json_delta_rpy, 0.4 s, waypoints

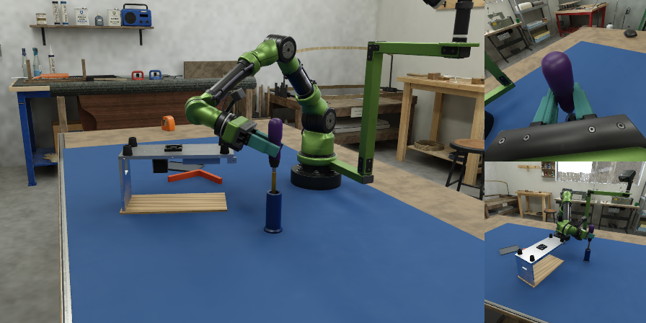R 303 294 213, -71 60 -37, 64 77 0, 29. Camera 768 1223 473, -36 -89 -27, -93 38 1

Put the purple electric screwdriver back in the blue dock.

{"arm": {"position": {"x": -1.0, "y": 0.5, "z": -55.8}, "grip": 0.00}}
